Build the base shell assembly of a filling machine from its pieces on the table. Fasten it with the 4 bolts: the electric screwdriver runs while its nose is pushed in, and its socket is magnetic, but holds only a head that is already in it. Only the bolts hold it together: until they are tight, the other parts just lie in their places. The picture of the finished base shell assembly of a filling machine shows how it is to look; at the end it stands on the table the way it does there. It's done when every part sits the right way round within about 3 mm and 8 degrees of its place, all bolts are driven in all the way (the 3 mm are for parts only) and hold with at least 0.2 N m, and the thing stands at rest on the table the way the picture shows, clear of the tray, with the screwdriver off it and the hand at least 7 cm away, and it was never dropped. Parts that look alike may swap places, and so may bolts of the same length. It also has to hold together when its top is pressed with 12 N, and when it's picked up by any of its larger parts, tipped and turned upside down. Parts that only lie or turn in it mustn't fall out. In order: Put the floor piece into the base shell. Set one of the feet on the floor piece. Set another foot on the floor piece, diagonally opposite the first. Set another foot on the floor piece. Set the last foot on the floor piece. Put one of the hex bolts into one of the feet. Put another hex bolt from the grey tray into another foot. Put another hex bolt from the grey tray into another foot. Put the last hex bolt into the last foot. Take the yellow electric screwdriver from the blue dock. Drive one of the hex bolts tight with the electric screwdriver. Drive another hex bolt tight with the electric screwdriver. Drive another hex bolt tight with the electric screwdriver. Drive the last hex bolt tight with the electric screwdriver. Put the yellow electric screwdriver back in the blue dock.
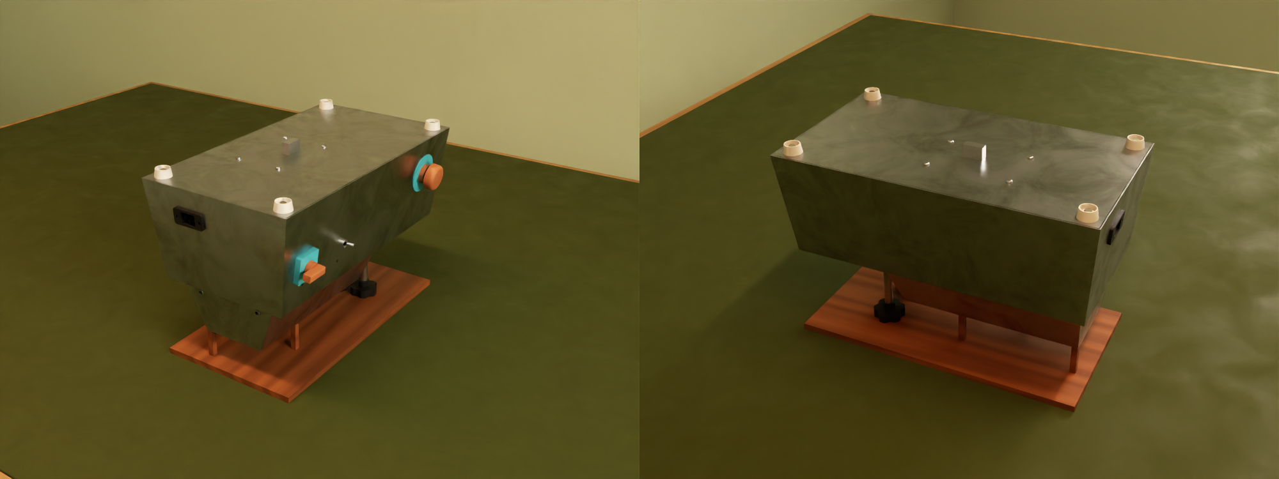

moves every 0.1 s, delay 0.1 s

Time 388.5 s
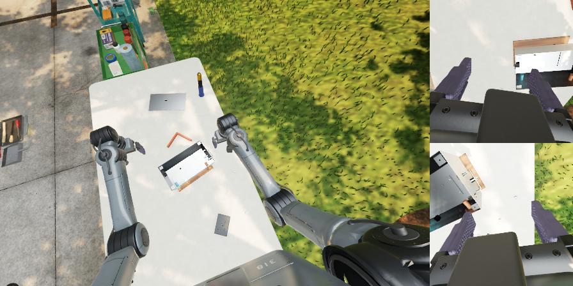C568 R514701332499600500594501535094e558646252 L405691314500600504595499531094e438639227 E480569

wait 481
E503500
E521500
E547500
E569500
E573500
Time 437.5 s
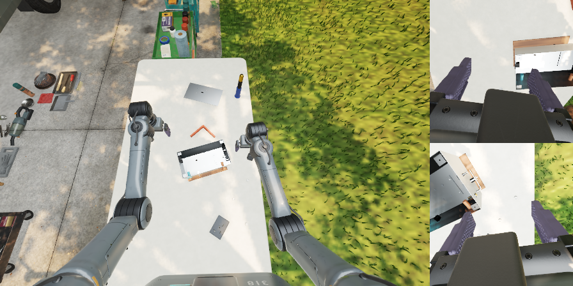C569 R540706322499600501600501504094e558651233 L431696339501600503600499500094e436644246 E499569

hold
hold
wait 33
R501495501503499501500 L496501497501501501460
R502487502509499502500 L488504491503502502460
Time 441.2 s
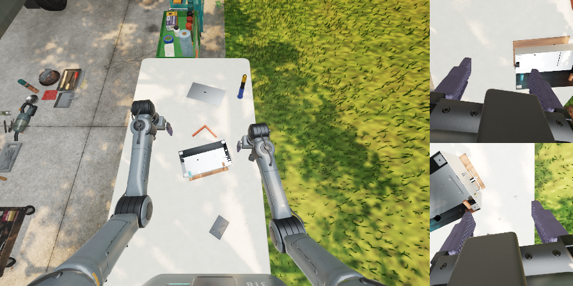C569 R542706321499600501600501502094e558651231 L433696340502600503600499498094e436644248 E500569

R503479502517498502500 L479508482506503504460
R503471504525496503500 L471509473510505507500
R504466506531495504500 L467509469512506509460
R504466508533495504500 L466508468513507510461
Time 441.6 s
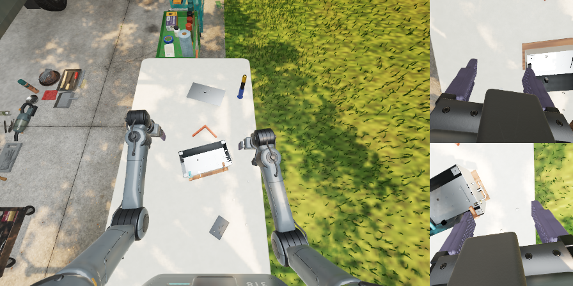C569 R543697323495597525600504506094e559654220 L425699333495599513600506493068e432649235 E500569

R504465509534496503500 L467507468513507511500
R504464508534496503500 L468507468512507512500
R506461506534496502500 L467508468511508512500
R507457504534497502500 L465510468510509512500
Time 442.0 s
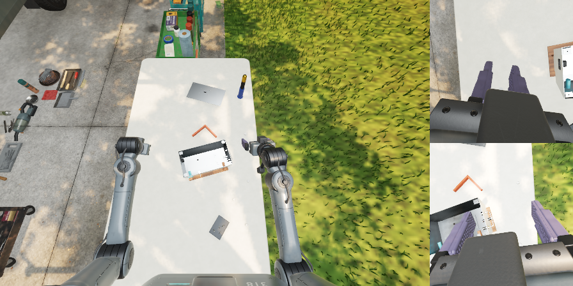C569 R545683325488577563599504514094e559654199 L412701321484594530597521486029e421653210 E500569

R512454502527498501500 L463514469508509513500
R518453501515499501500 L460518470505509513500
R523456502 L458520474502509511500
R526462500 L459523477498509509500
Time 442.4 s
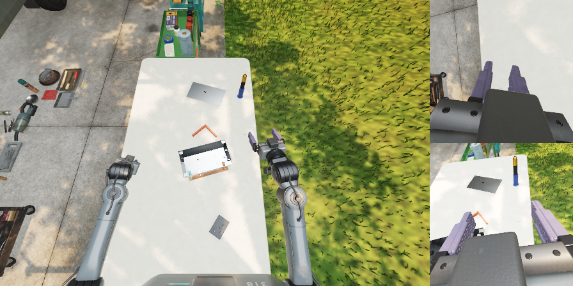C569 R550662326483543589598499519094e564652189 L394708306470584546587544476029e406646189 E500569

R522471499 L459525478495509508500
R516479500 L456526478492509507500
R509487500 L456523475489509504500
L457518472487510502500
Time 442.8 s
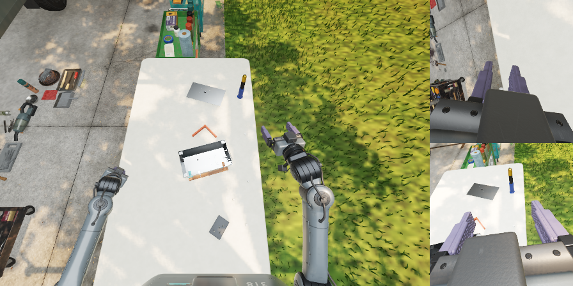C569 R560648326483542589598499519094e573652193 L375719296467583545576552461029e398641183 E500569

L458514467486510501500
L458511463485509501500
L462510463486508500500
L464509465487507499500
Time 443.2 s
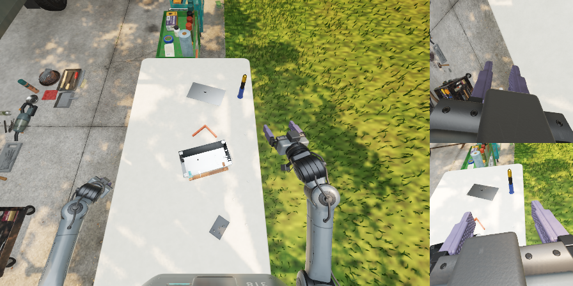C569 R561647326483542589598499519094e574652193 L359725283470589534569545443029e392636182 E500569

L471508471489506499500
L480506481493504499500
L489505489496502499500
L495502495
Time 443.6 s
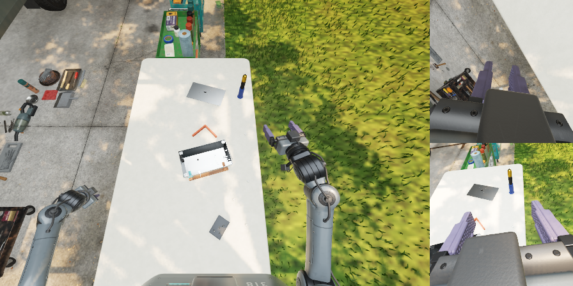C569 R561647326483542589598499519094e574652193 L344730267474594520562532429029e386632183 E500569

hold
L500500500
hold
B500500499
B503502495
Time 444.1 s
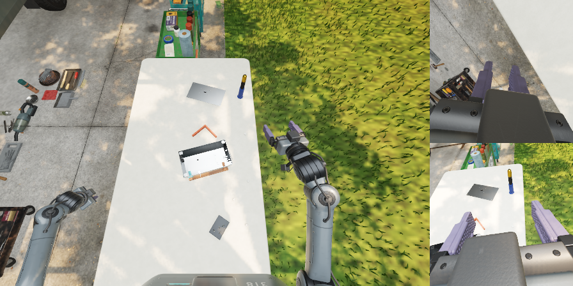C569 R561647326483542589598499519094e574652193 L343730266474595518562531428029e385631184 E500569

B509505486
B515508476
B521511467
B526514459
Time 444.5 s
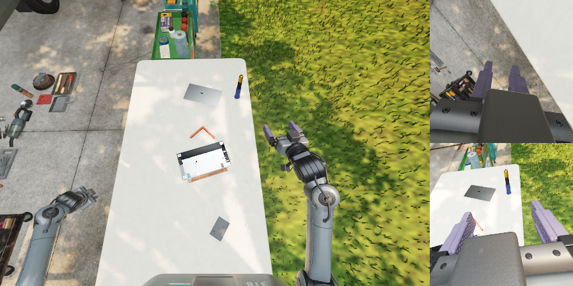C569 R562644325483542589598499519094e575650192 L345728265474595518562531428029e386629185 E500569

B531517451
B536519444
B540520438
B543522432
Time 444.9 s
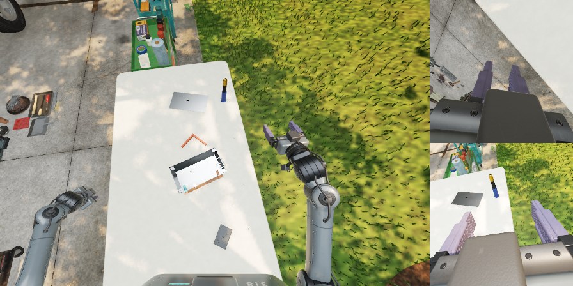C569 R562642323483542589598499519094e575648191 L345726263474595518562531428029e386627186 E500569

B546523427
B549524423
B551525421
B551525420
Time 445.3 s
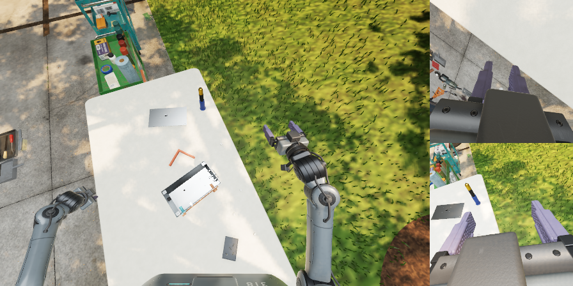C569 R562644322486542590599499516094e572649189 L343727268475595519560531426029e384628185 E500569

B551525420
B551525421
B550524423
B547523426
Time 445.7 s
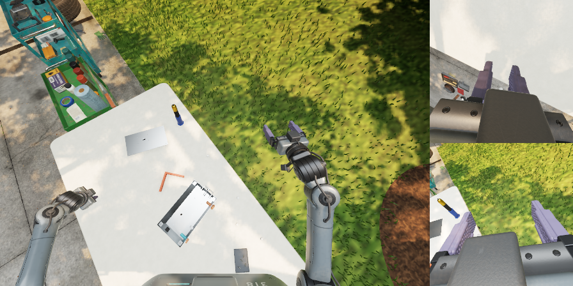C569 R564646326485542589599499517094e575651193 L345729270475595519561531427029e386630187 E500569

B544522430
B541521435
B537520441
B533517448
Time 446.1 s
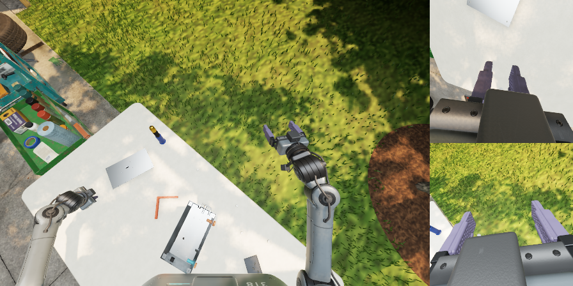C569 R562642322485542590599499517094e572648189 L343726267475595519561531427029e383627184 E500569

B528515456
B522512465
B516509473
B511506482
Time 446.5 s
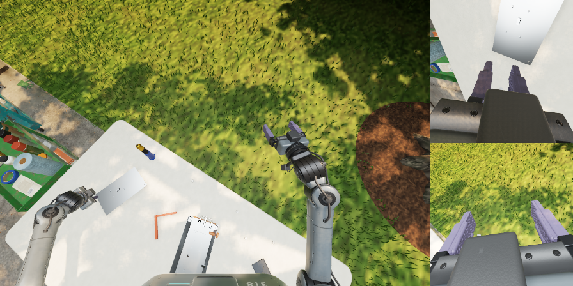C569 R560644324485542590599499517094e571649191 L342727268475595519561531427029e383629185 E500569

B505503491
hold
hold
hold
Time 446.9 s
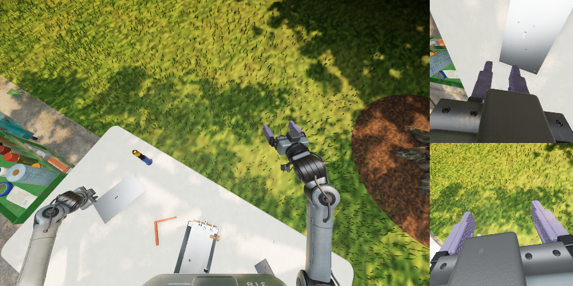C569 R562643326483542589598499519094e575649193 L344727265474595518562531428029e387628184 E500569

hold
hold
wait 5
R500502500 L500502500
R500507500e500507500 L500507500e500507500
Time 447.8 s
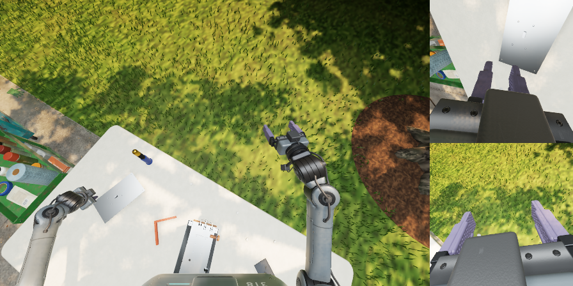C569 R562643326483542589598499519094e575649193 L344727266474595518562531428029e387628184 E500569

R500514500e500515500 L500514500e500515499
R500520500e500522501 L500520500e500521499
R500524500e500526501 L500525500e500526499
R500529500e501531501 L500529500e500530499
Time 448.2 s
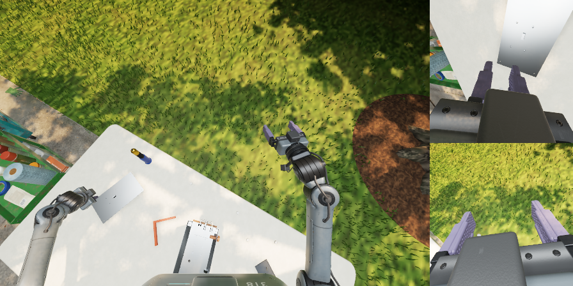C568 R560645331482542589598499520094e575650198 L343728268474595518563531429029e387629187 E500569

R500532500e501535501 L501532500e499533499
R500532499e501539502 L500532500e497536498
R500531499e502542503 L500530500e495537496
R500528499e503544504 L500527500e493536494
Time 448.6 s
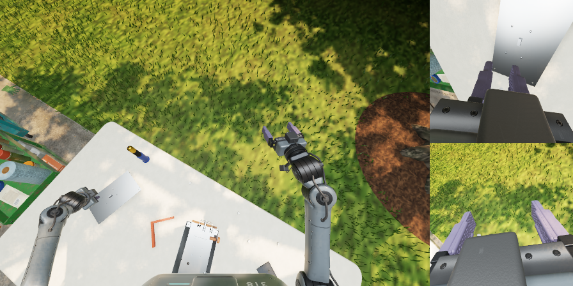C569 R559650319483542589598499519094e572652185 L342734258474595518562531428029e386633178 E500569

R500523499e503543505 L500523500e492533493
R500517499e503538505 L500517500e491528493
R500510499e504531505 L499510500e491521493
Re504521505 Le492512495
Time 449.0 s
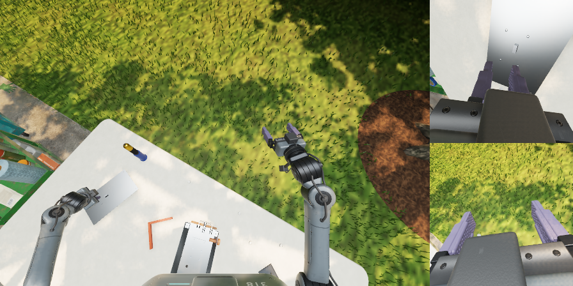C569 R562650325484542589598499518094e573651191 L344733266474595519562531428029e387632185 E500569

L500500501
hold
hold
hold
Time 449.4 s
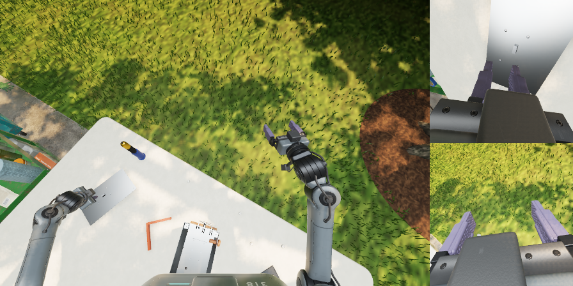C569 R564643326484542589598499518094e576649194 L346726267474595519562531428029e387627185 E500569

hold
hold
hold
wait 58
L501504499498500496500
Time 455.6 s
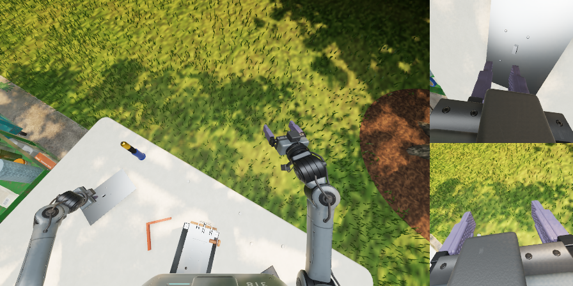C568 R563640324484542589598499518094e576646191 L345724265474595519562531428029e387625183 E500569

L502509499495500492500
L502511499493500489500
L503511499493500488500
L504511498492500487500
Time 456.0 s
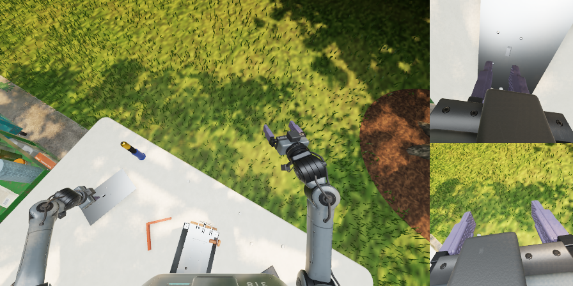C568 R563640324484542589598499518094e576646191 L346728264487598511565517426029e386627190 E500569

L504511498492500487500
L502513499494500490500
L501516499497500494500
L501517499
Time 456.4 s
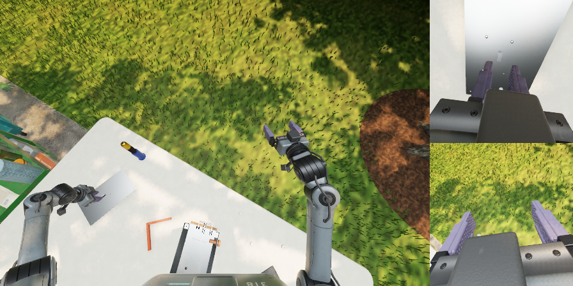C568 R563640324484542589598499518094e576646191 L348733263503600502566499425029e384627205 E500569

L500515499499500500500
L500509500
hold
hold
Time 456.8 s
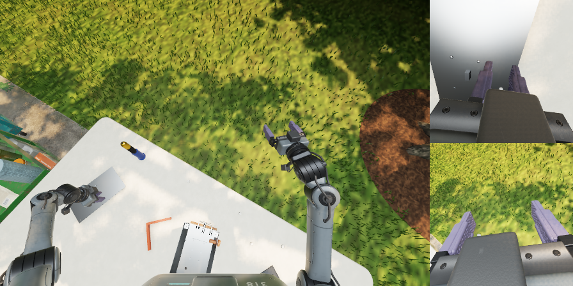C568 R563640324484542589598499518094e576646191 L348738263504600501566498425029e385627210 E500569

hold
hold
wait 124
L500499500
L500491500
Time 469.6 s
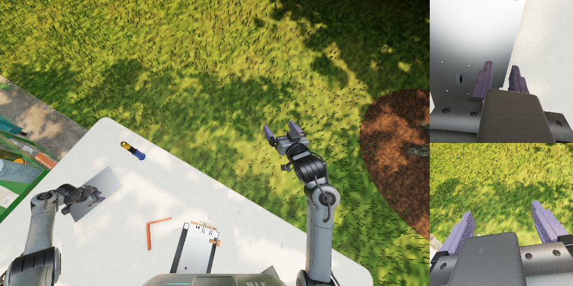C568 R563640324484542589598499518094e576646191 L348738263504600501566498425029e385627210 E500569

L500481500
L499469497501499499500
L500460494501498497500
L500455489501497497500e495494479
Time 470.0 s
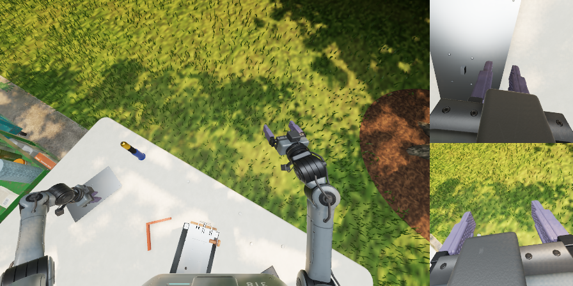C568 R563640324484542589598499518094e576646191 L349727262505600502567498426029e383626205 E500569

L500453485501497497500e492490477
L498454481500498497500e483478476
L492455480500498498500e475467477
L483458485e471459483
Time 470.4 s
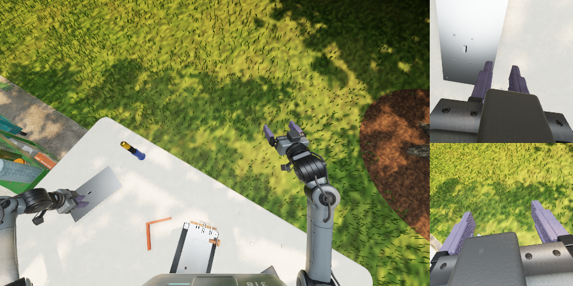C568 R563641324484542589598499518094e576646191 L348707256508600503569497428029e379620194 E500569

L476463492499500499500e469455494
L469470507499502500500e469454513
L466477521499503502500e472455530
L472481530499503502500e478458538
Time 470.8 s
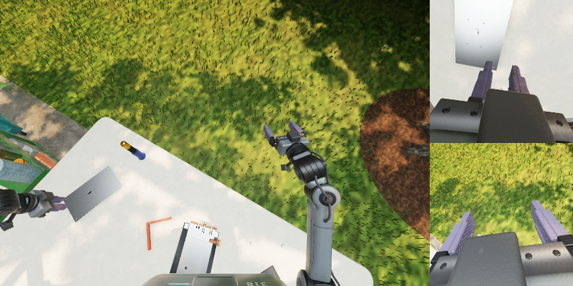C569 R564643326484542589598499518094e576649194 L337695257508600502569496427029e367604194 E500569

L480482533499502502500e484463539
R500501500 L486483524500501502500e490472527
L491485512500501502500
L496492503
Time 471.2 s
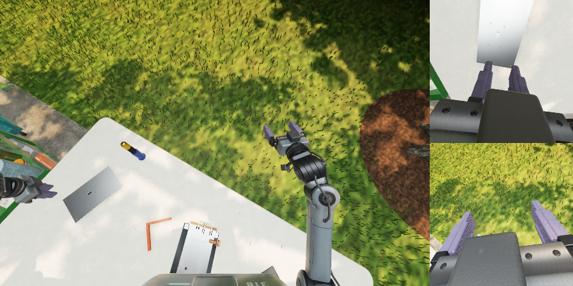C568 R563641324484542589598499518094e576646191 L329685266505600501567498426029e359586207 E500569

hold
hold
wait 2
R500501500 L500502500
R500506500e500507500 L500507500
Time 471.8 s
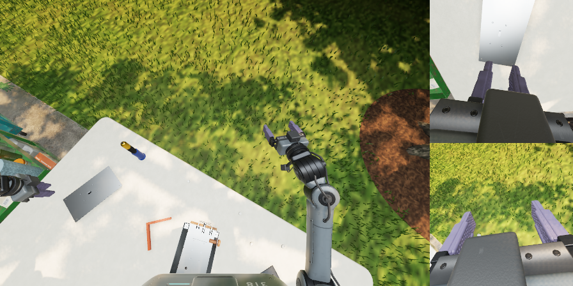C568 R563641324484542589598499518094e575646191 L328683267504600501566498425029e358585208 E500569

R500513500e500514501 L500513500
R500519500e500520501 L500518500
R500522500e500524501 L500522501e499522501
R500527500e501528500 L500528500e500527501
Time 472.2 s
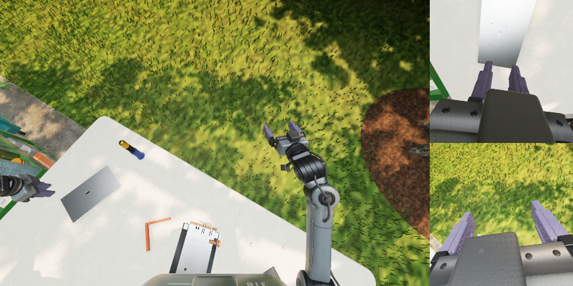C569 R563646322483542589598499519094e576651189 L328688263504600501567498426029e359589205 E500569

R500531500e501533500 L500531500e500531501
R500533500e501538501 L500533500e499533500
R500534499e501544502 L500534500e498534499
R500534499e502548503 L500534500e496535499
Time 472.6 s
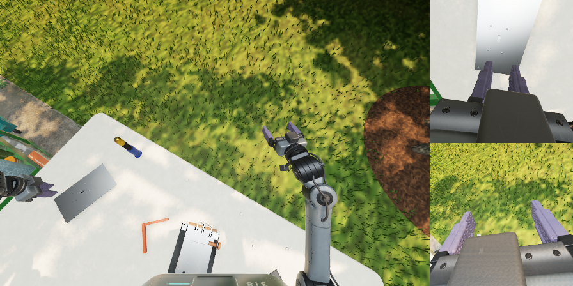C569 R564647325482542589598499520094e578649191 L329690264504600501568498426029e361591206 E500569

R500533499e503552505 L500532500e495534498
R499530499e504555506 L500530500e493532497
R500526499e505555507 L500526501e492528497
R500522499e506553508 L499521501e491523497
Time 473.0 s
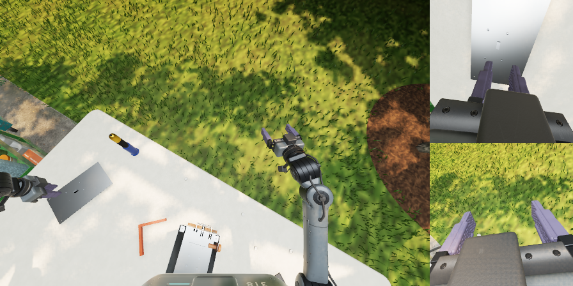C569 R560654324482543589598499520094e572652190 L325697265504600501567498426029e358598207 E500569

R500516499e506548508 L499515501e491518497
R500509498e505541507 L500509500e491512497
R500503499e504531507 Le492505497
Re503521506 L500500500
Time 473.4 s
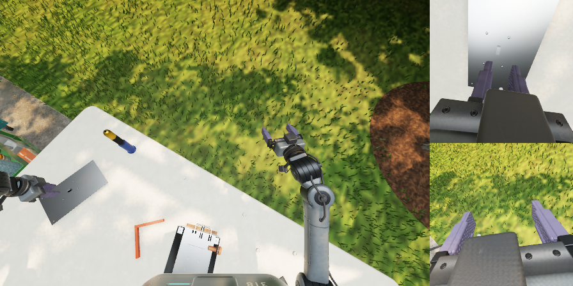C569 R561649322484543589598499518094e572649188 L325692266503600501566498425029e357592207 E500569

hold
hold
hold
hold
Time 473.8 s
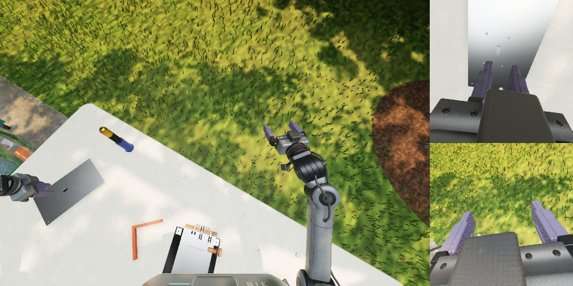C569 R560645324483542589598499519094e574651192 L325688264504600501568498426029e356589205 E500569

hold
hold
hold
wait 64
L500505500
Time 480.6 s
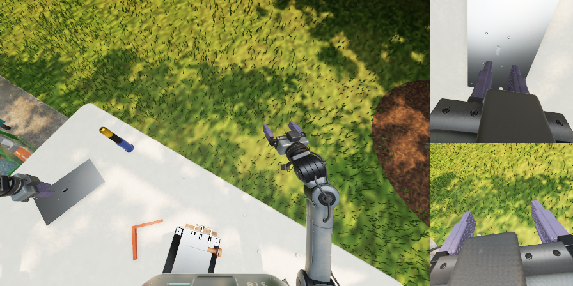C569 R560646324483542589598499520094e574651191 L325689264504600501568498426029e356590205 E500569

L500514499
L500521498
L499524498
L499524499500500499500
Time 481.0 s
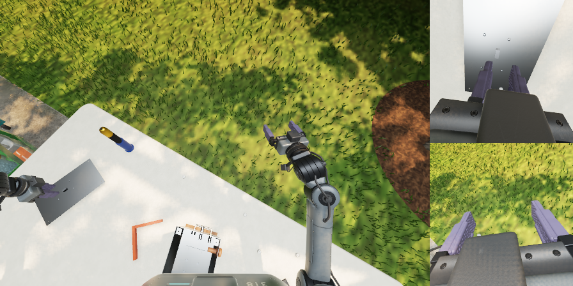C569 R560646324483542589598499519094e574651192 L325695263504600501568498426029e357593206 E500569

L500520500
L501514500
hold
hold
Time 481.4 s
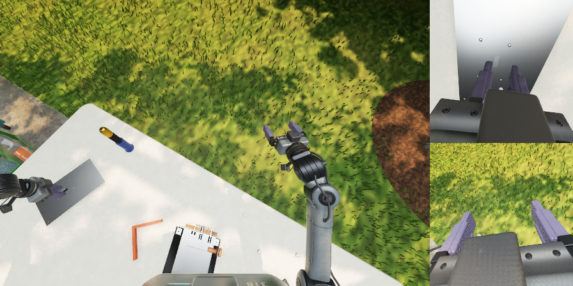C569 R560646324483542589598499519094e574651191 L325703263505600501568497426029e359599209 E500569

L499499501
hold
hold
hold
hold
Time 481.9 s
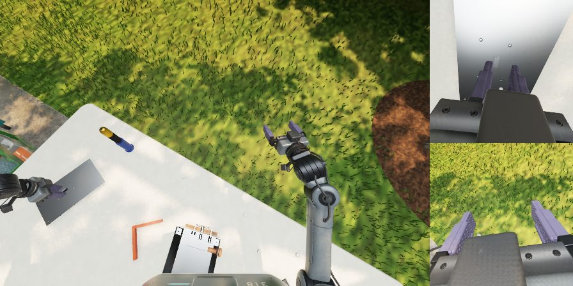C569 R560646324483542589598499520094e574651191 L325703263505600501568497426029e360599209 E500569

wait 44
L499502502
L498505506
R500500500 L499508508
L500510506
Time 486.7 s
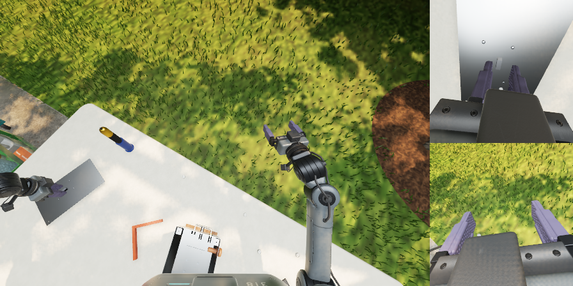C569 R560646324483542589598499519094e574651192 L324704265505600501568497426029e360601211 E500569

L500510502
L500509500500501501500
L500506500
L500503500500500500500
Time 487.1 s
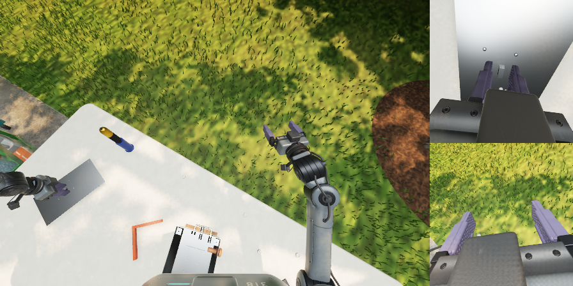C569 R559646324483542589598499520094e574651191 L324708266504600501567498426029e362604214 E500569

hold
L500500500500500500470
hold
hold
hold
